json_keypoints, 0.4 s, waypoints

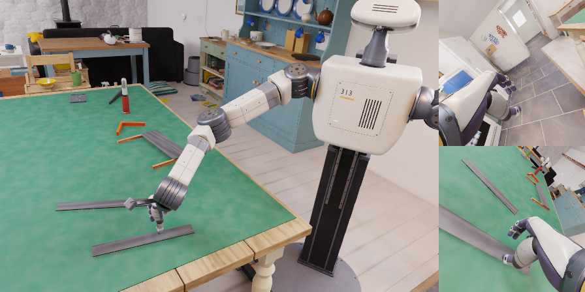R 579 -453 49, -2 -3 -100, -63 -78 4, 43, tips 15 18 124, 24 76 125, 6 76 125, -10 40 66, -21 39 59. L 499 330 163, 40 -14 -91, -85 31 -42, 36, tips 15 -22 125, 24 -72 125, 7 -72 125, -10 -40 66, -21 -39 59. Base. Camera 1173 47 733, -79 -40 -46, -48 87 6
{"right": {"points": [580.9, -449.1, 168.5, 598.2, -428.3, 47.4, 558.8, -477.3, 49.7], "thumb": [14.9, 17.9, 124.2], "index": [24.0, 75.9, 125.3], "middle": [6.0, 75.6, 125.0], "ring": [-9.8, 39.9, 66.2], "little": [-21.1, 38.9, 59.1]}, "left": {"points": [450.9, 347.4, 271.4, 475.0, 338.7, 150.9, 522.4, 321.3, 174.5], "thumb": [14.9, -21.6, 124.6], "index": [23.8, -72.3, 125.5], "middle": [6.8, -72.3, 125.4], "ring": [-9.9, -40.4, 66.3], "little": [-21.3, -39.1, 59.3]}, "base": [0.0, 0.0, 0.000]}

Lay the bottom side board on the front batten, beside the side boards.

{"right": {"points": [580.7, -449.5, 140.4, 598.1, -428.7, 19.3, 558.5, -477.6, 21.6], "thumb": [15.0, 17.7, 124.2], "middle": [6.0, 75.7, 125.0], "ring": [-9.8, 39.8, 66.4], "little": [-21.0, 38.3, 58.8]}, "left": {"points": [450.9, 347.2, 271.4, 475.0, 338.5, 150.9, 522.4, 321.1, 174.5], "thumb": [14.8, -21.7, 124.6], "index": [23.7, -72.8, 125.4], "middle": [6.7, -72.4, 125.3], "ring": [-9.9, -40.2, 65.5], "little": [-20.6, -38.8, 59.4]}, "base": [-0.1, -0.1, 0.000]}
